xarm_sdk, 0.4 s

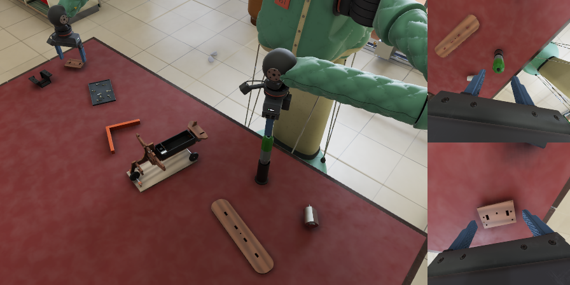R 590 -842 42, 0 0 -100, 49 -87 0, 99. L 554 201 273, 0 0 -100, -90 -43 -1, 57. Camera 1254 583 1057, -51 -44 -74, -65 76 0
right.set_servo_cartesian([590.0, -842.0, 42.2, 179.8, 0.1, 29.3])
right.set_gripper_position(765)
left.set_servo_cartesian([554.3, 200.6, 272.9, -179.7, 0.0, -64.7])
left.set_gripper_position(439)

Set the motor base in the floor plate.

right.set_servo_cartesian([588.1, -839.4, 17.1, 180.0, 0.2, 29.3])
left.set_servo_cartesian([554.5, 200.4, 272.8, -179.7, 0.0, -64.7])
